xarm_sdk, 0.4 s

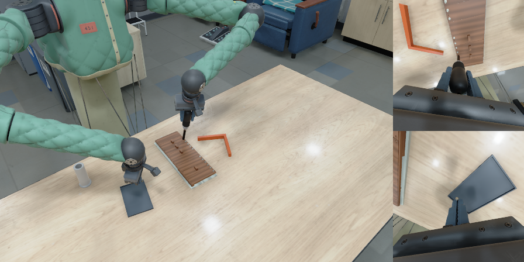R 687 -176 820, -24 9 -97, 63 -74 -23, 2. L 620 112 931, -27 2 -96, -49 -86 12, 32. Base. Camera 1422 -450 1693, -61 46 -65, 62 78 -2
right.set_servo_cartesian([687.1, -176.4, 820.3, -166.7, 6.8, 41.9])
right.set_gripper_position(13)
left.set_servo_cartesian([619.7, 111.9, 931.0, 172.9, 14.1, -31.2])
left.set_gripper_position(250)
base.move(0.0, 0.0, 0.0)

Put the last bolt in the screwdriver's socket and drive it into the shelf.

right.set_servo_cartesian([658.0, -118.1, 826.4, -166.7, -12.3, 64.9])
right.set_gripper_position(2)
left.set_servo_cartesian([653.3, 108.6, 919.8, 167.3, 24.9, -32.7])
left.set_gripper_position(0)
